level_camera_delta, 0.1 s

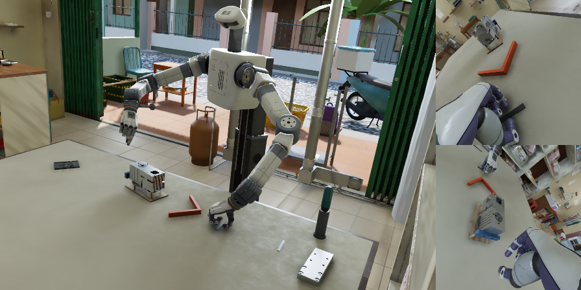R -363 605 1644, -21 97 -12, 32 -5 -95, 10, tips 15 29 125, 15 65 126, 7 43 74, -10 40 66, -22 39 60. L 74 782 1257, 0 100 0, 88 0 -47, 10, tips 18 -29 106, 18 -64 107, 7 -44 74, -10 -40 66, -21 -39 59. Base. Camera 778, 3 34 94, 100 -9 0

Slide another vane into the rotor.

R500500500500500500499t500500500i500500500m500500500r500500500l500500500 L500501500500500500495t500496499i500503499m500500498r500500498l500500498 B500500500
